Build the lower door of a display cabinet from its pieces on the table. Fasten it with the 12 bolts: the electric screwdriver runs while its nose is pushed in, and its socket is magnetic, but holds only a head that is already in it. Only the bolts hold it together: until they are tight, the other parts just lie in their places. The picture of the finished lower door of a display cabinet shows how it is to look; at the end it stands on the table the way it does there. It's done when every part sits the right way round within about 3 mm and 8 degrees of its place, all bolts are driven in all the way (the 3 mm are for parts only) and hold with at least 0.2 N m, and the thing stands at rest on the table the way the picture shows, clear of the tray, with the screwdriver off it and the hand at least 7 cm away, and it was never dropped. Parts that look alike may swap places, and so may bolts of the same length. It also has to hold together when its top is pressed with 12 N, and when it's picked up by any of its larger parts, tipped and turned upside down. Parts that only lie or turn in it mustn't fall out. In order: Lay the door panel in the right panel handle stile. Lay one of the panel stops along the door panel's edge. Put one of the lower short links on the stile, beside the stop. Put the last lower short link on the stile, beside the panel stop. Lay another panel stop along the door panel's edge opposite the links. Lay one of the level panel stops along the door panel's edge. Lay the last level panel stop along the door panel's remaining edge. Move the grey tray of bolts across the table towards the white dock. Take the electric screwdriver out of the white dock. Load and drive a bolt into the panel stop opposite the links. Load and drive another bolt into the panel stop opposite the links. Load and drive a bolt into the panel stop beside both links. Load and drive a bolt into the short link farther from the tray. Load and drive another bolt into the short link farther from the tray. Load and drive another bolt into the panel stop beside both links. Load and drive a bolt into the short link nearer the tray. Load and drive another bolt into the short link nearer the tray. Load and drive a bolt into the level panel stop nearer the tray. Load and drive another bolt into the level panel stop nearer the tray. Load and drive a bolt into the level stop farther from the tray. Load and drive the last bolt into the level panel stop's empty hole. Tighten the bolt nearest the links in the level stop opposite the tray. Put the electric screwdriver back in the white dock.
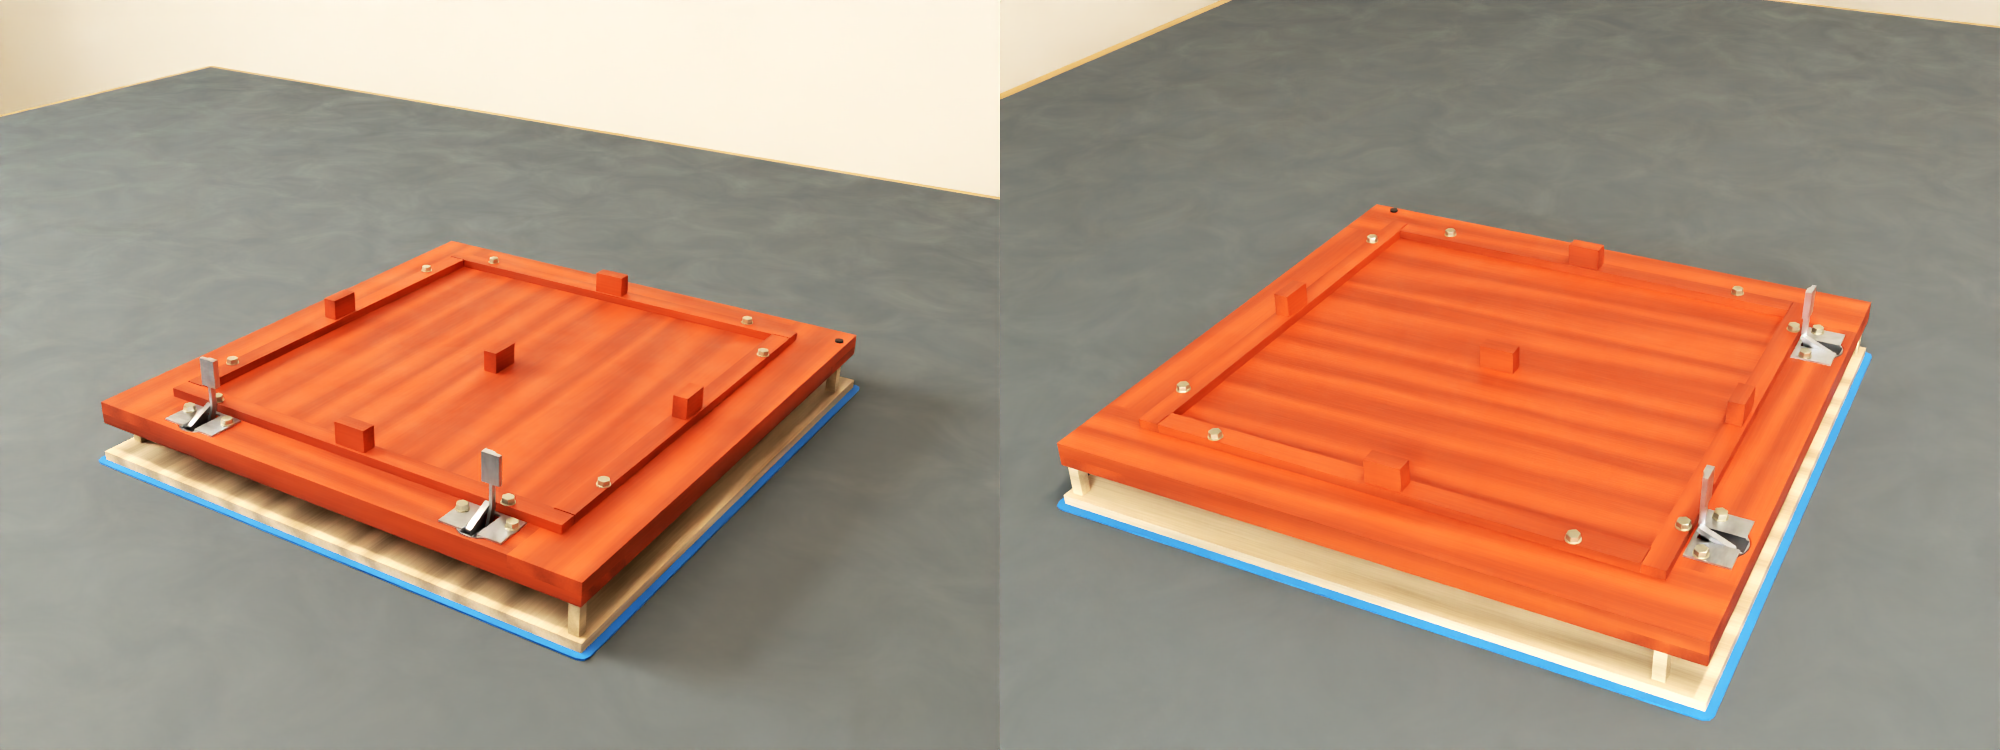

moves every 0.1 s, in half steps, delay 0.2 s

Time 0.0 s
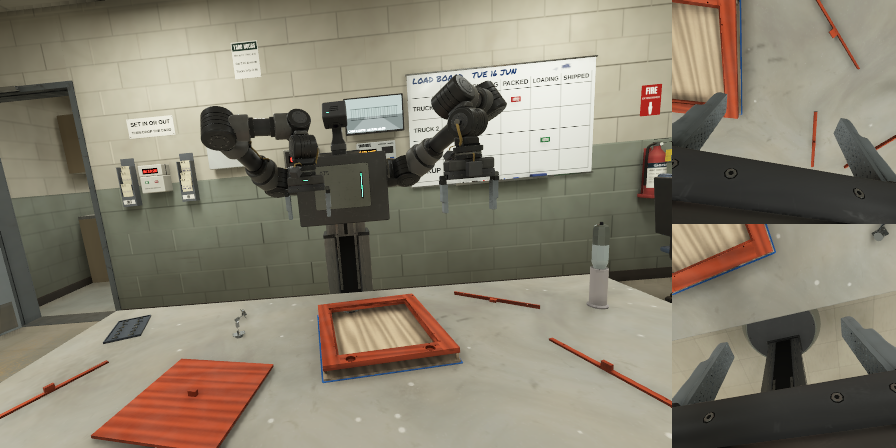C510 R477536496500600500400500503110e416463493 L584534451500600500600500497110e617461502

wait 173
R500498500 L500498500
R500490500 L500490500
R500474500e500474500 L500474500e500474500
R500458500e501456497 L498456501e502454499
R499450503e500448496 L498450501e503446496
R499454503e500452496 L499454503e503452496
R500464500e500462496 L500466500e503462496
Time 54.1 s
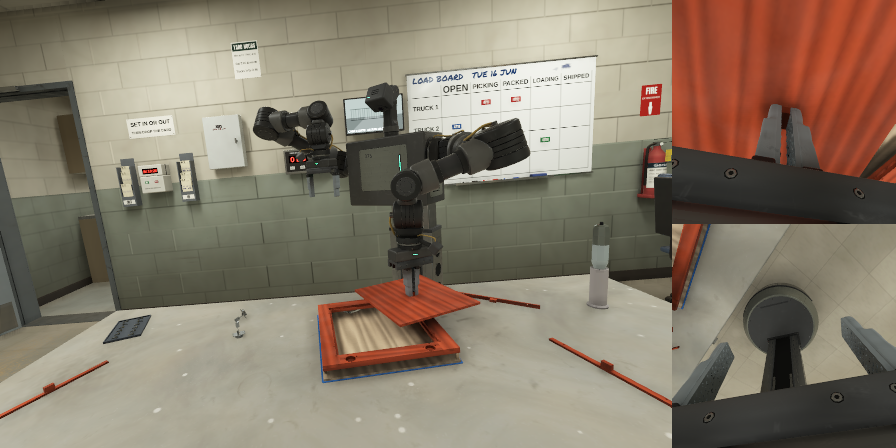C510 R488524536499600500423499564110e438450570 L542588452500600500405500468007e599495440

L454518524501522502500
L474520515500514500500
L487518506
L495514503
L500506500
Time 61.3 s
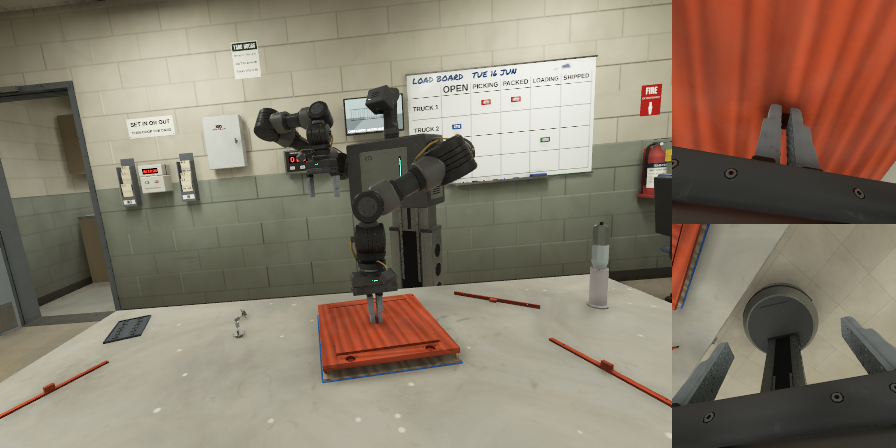C510 R488523536499600500423499564110e439451571 L518599439500600499400500491007e571501447

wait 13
L498498501503500501500
L500500500
L499500498
L502500499
L503500501
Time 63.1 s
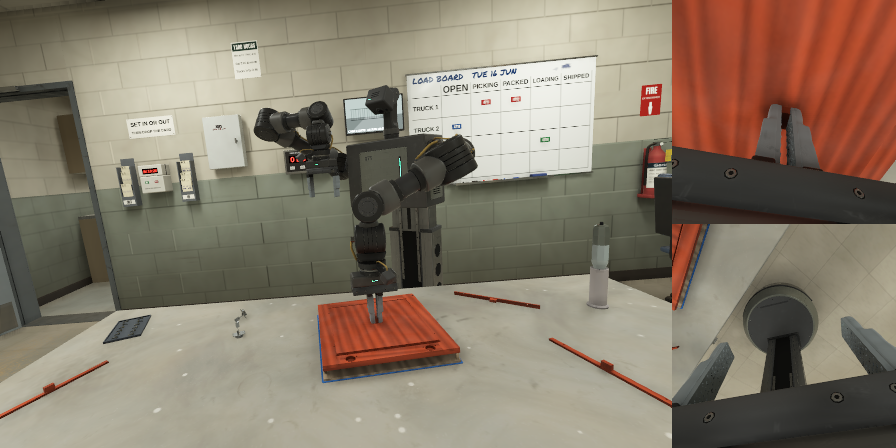C510 R488523536499600500423499564110e439451571 L518599439500600500400500491007e571501447

L504502503
L503502505
L501500506
L498500505
L496500502
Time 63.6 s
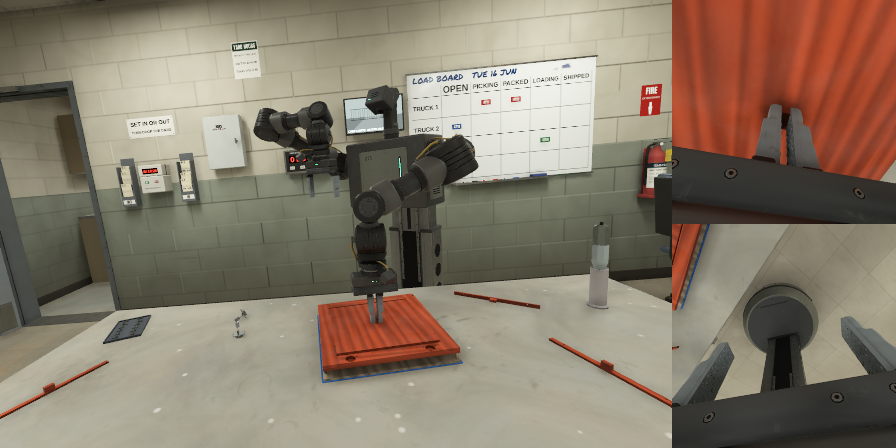C510 R488523536499600500423499564110e439451571 L518599439500600500400500491007e571501447

L494502501
L495500498
L496500495
L499500494
hold
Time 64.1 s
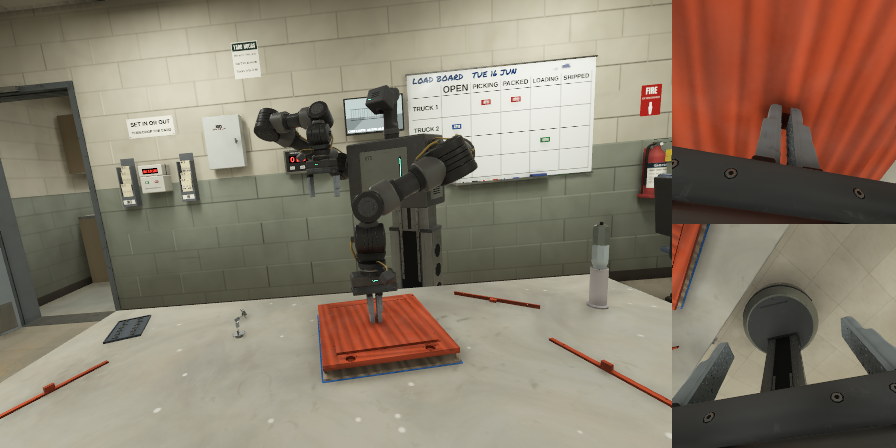C510 R488523536499600500423499564110e439451571 L517599440500600500400500491007e571501447

L502500495
L503500496
L504500498
L503502501
L501500502
L499500503
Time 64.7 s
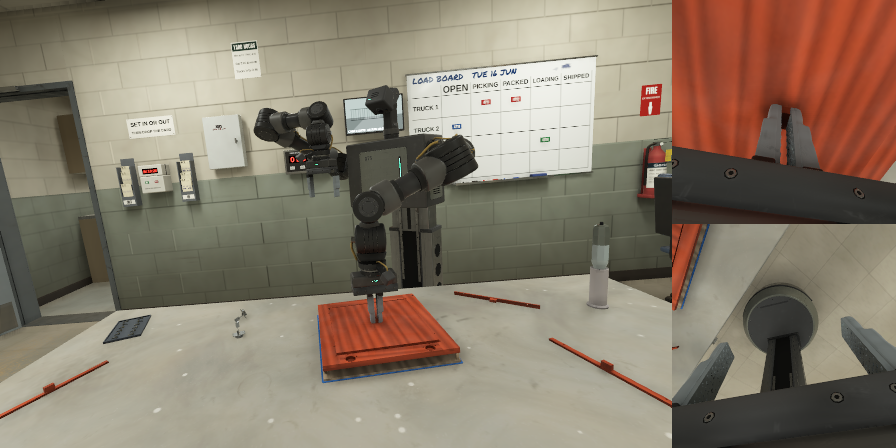C510 R488523536499600500423499564110e439451571 L518599439500600501400500492007e571501447

L498500501
L497500499
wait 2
L499500498
hold
Le515558499
hold
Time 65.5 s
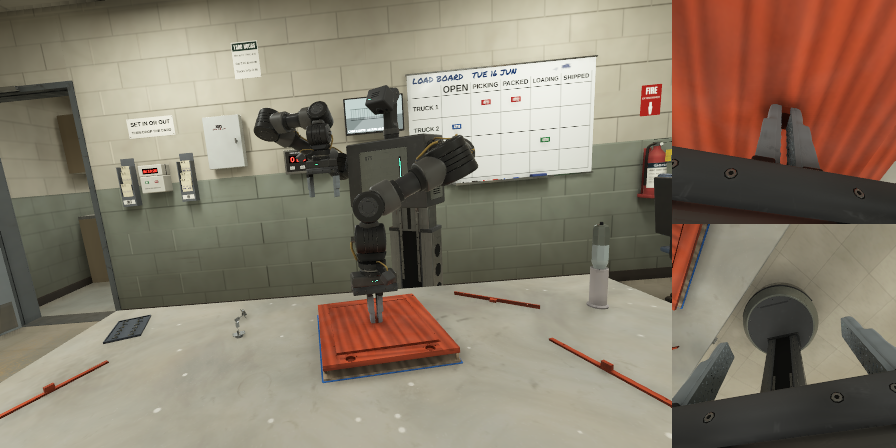C510 R488523536499600500423499564110e439451571 L518599439500600501400500491007e571501447

hold
hold
hold
hold
hold
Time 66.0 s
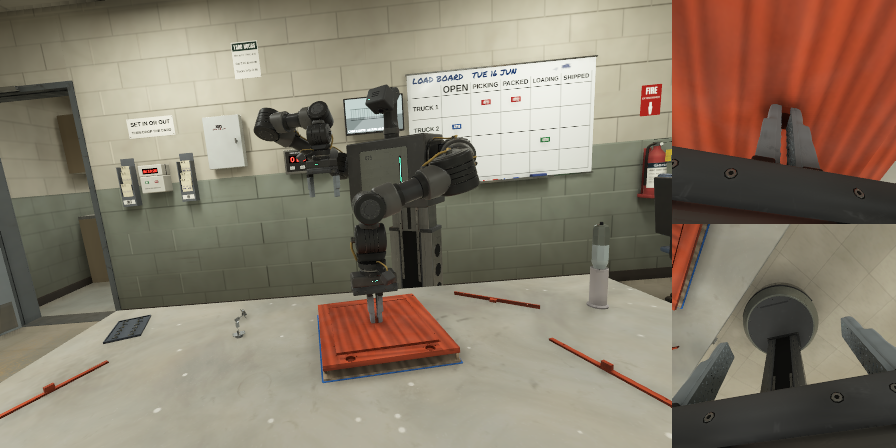C510 R488523536499600500423499564110e439451571 L518599439500600501400500492007e573509447

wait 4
L498502496
L499500494
L502500495
L503500496
L504502498
L503502501497498499500
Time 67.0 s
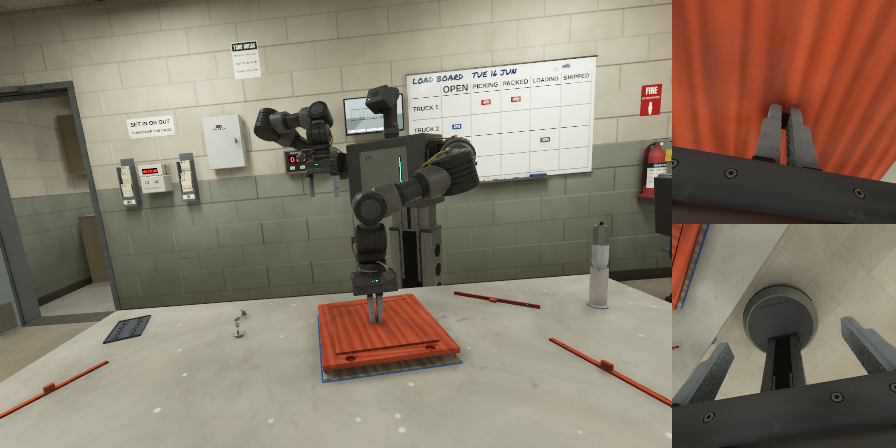C510 R488523536499600500423499564110e439451571 L518599439500600501400500492007e573509447

L502500504
L498500505
L495500503500500500500
L493500499
L496500495
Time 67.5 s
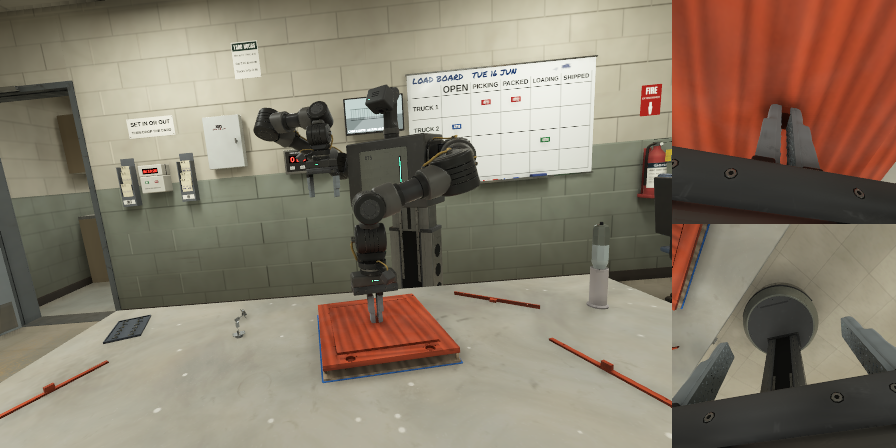C510 R488523536499600500423499564110e439451570 L518599440500600500400500491007e573509447

L496500495
L498500492
L500500491
L503500492
L504500494
L505500496
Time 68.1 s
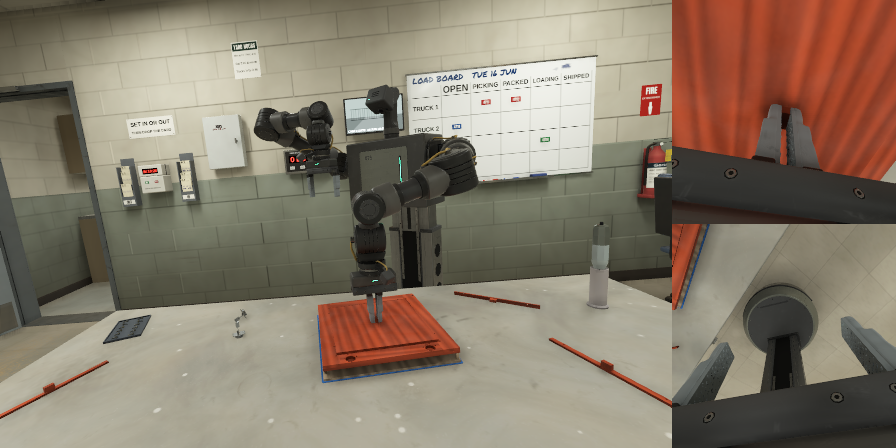C510 R488523536499600500423499564110e439451571 L517599440500600500400500491007e573509447

L504500498
L501500502
hold
L497500499
L498502496
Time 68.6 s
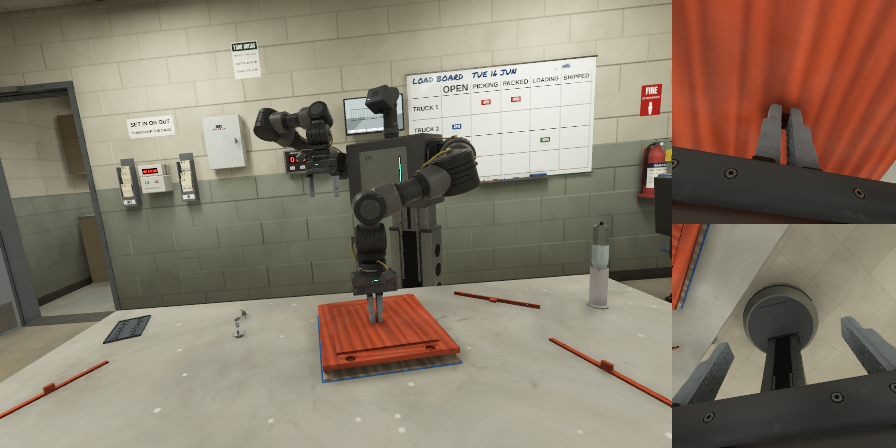C510 R488523536499600500423499564110e439451570 L518599440500600500400500491007e573509447

hold
hold
hold
hold
Le506540504
hold
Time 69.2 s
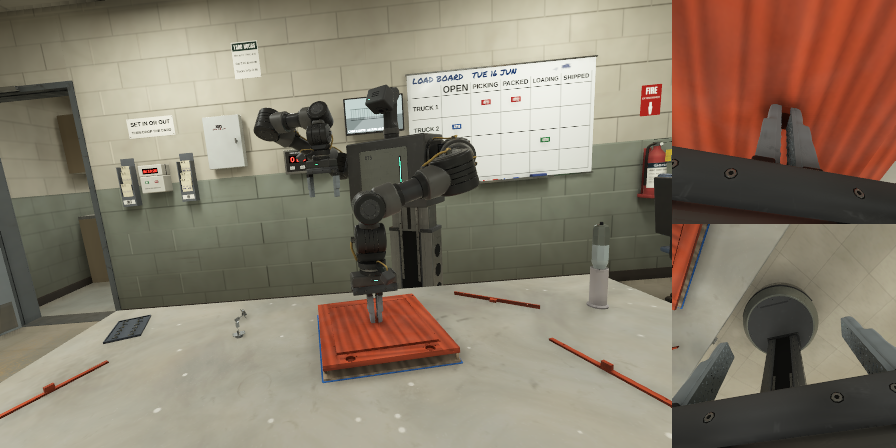C510 R488523536499600500423499564110e439451570 L518599440500600500400500491007e573509447

hold
hold
hold
hold
hold
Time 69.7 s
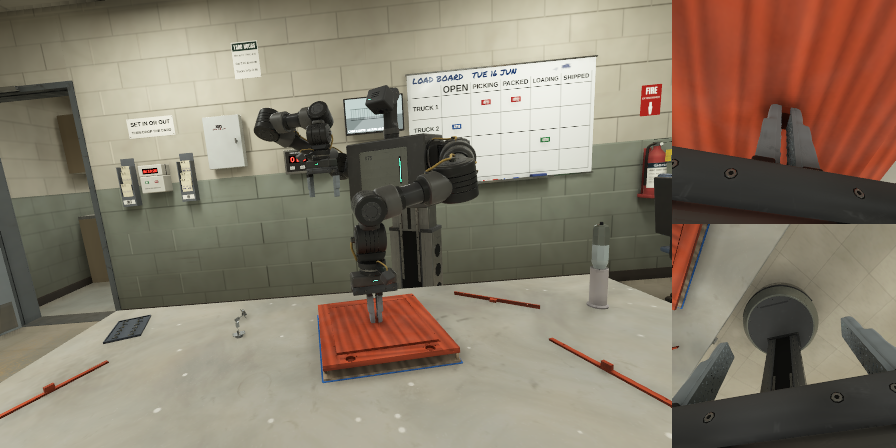C510 R488523536499600500423499564110e439451571 L518599440500600500400500491007e574514447

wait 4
L499500494
L500500491
L502500490
L503500492
L505500496
L504500498
L502500499
L498500501
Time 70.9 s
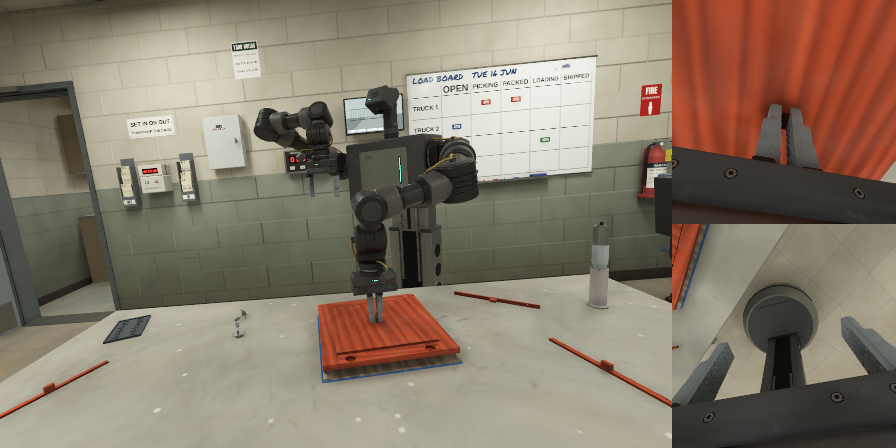C510 R488523536499600500423499564110e439451571 L518599440500600500400500491007e574514447

hold
L495500498
L496500495
L495500494
L498500492
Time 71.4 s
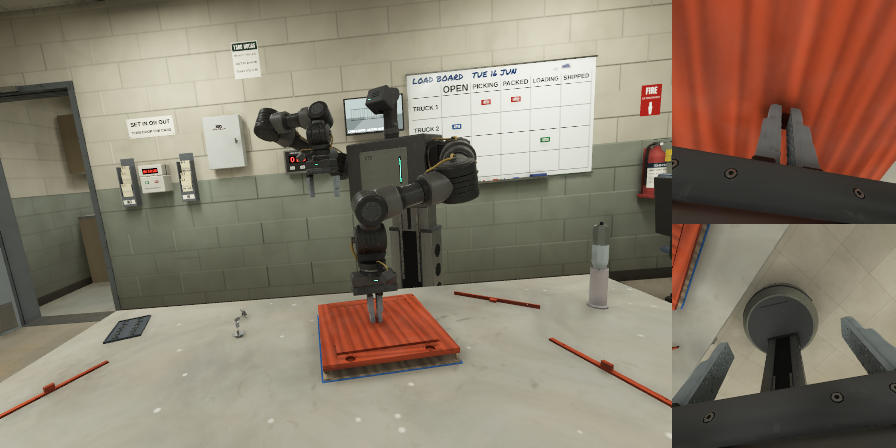C510 R488523536499600500423499564110e439451571 L518599440500600500400500491007e574514447

L500500491
L503500492
L504500494
L505500496
L504500498
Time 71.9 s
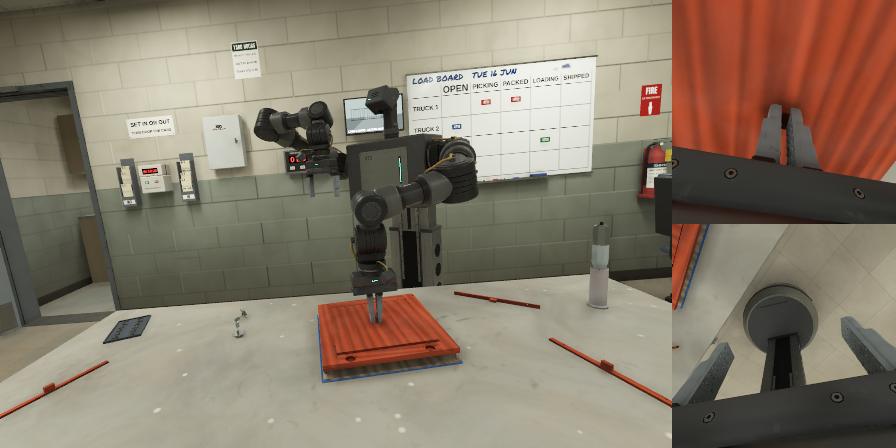C510 R488523536499600500423499564110e439451571 L518599440500600500400500491007e574514447

L502502499
L498500501
L499500498
L498502496
hold
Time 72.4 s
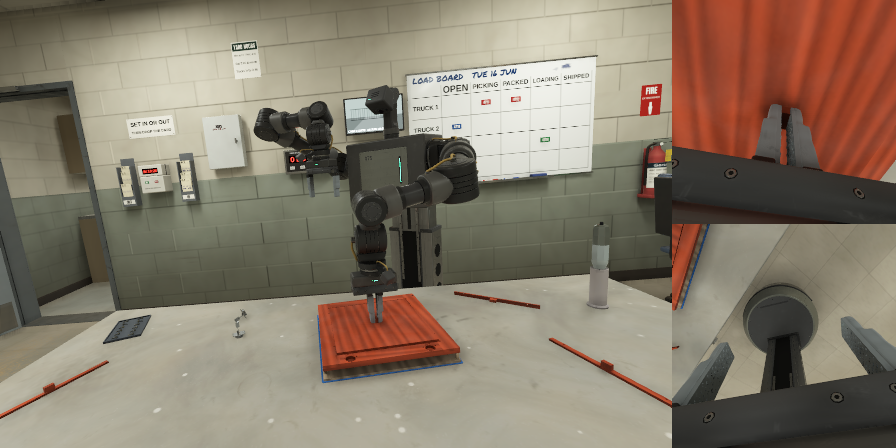C510 R488523536499600500423499564110e439451571 L518599440500600500400500491007e574514447

L500502496
hold
hold
Le500526504
hold
hold
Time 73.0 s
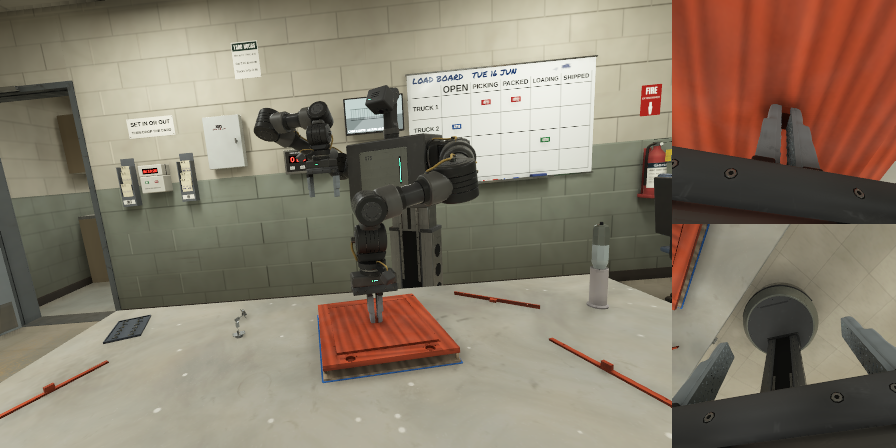C510 R488523536499600500423499564110e439451571 L518599440500600500400500491007e574516448

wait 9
L500504496
L501504497
L499506498
L500506500
hold
hold
L500504500
hold
L502504499
hold
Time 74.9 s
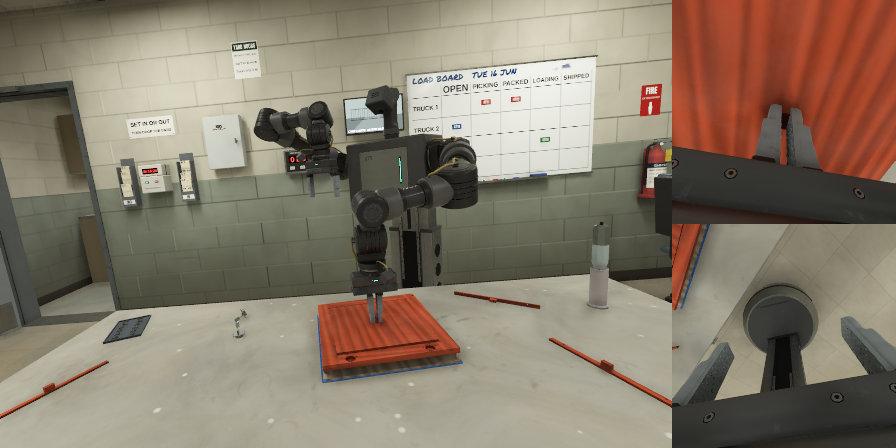C510 R488523536499600500423499564110e439451571 L518599440500600500400500491007e575517448

L501504497
L499504498
hold
hold
L497504499
hold
L496504502
L499504503
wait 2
L502504504
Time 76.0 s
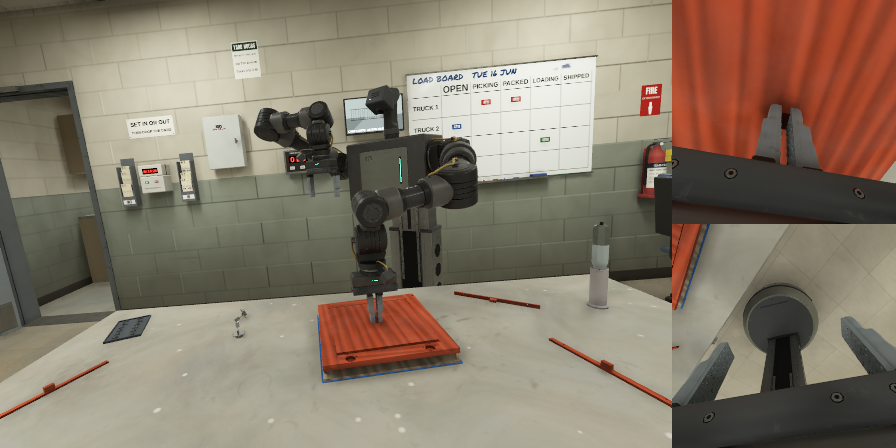C510 R488523536499600500423499564110e439451571 L518599440500600500400500491007e575517448

hold
L503504501
L504504498
hold
L505506496
L504504494
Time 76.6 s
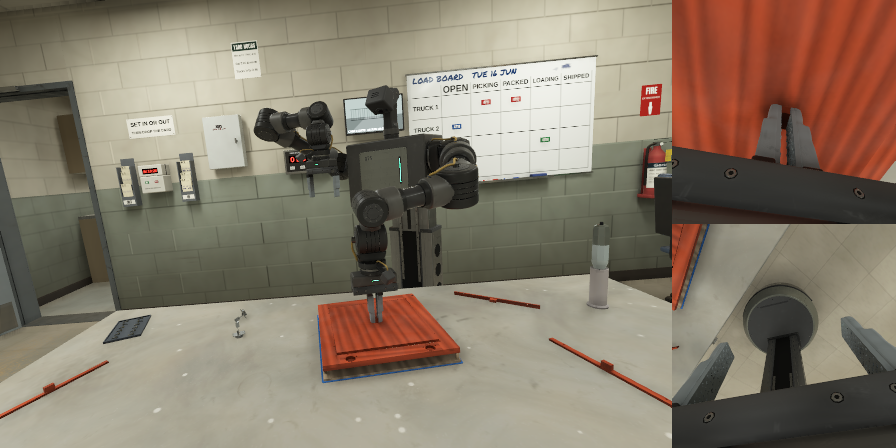C510 R488523536499600500423499564110e439451571 L518599440500600500400500491007e575517448

L503504492
L502506490
L500506491
L499504489
hold
L500504491
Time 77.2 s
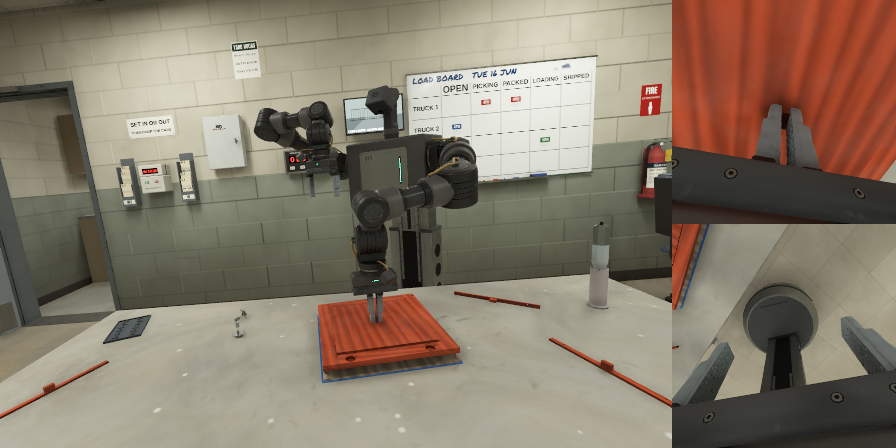C510 R488523536499600500423499564110e439451571 L518599440500600500400500491007e575517448

L500506496
L502504499
L501504502
L503504505
L503504505500502500500
hold
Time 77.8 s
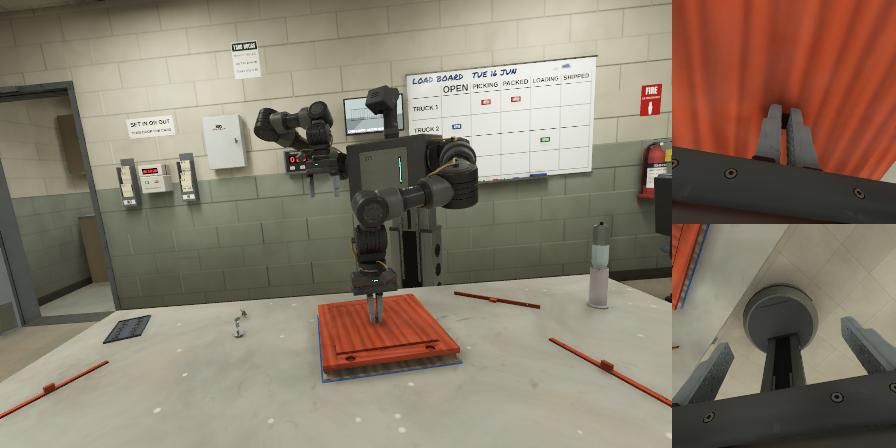C510 R488523536499600500423499564110e439451571 L518599440500600500400500491007e575517448

L501502502
L500500500
L500502500
hold
L501504502
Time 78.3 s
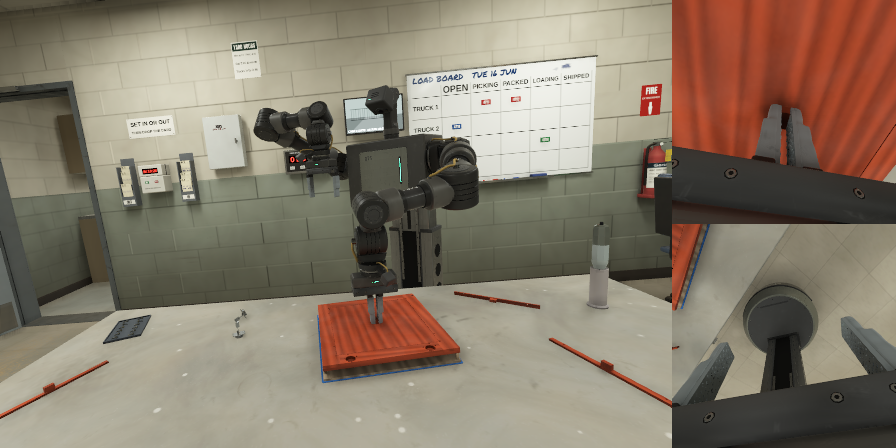C510 R488523535499600500423499564110e439451571 L518600440500600501400500492007e575518448

hold
L500506500500500500500
hold
L500504500
hold
hold
